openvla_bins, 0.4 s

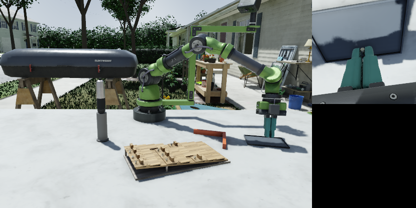R 435 114 887, -5 100 3, 99 5 -15, 6. Camera 359, 1 -97 -24

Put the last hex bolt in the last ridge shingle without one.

136 128 125 130 33 103 20
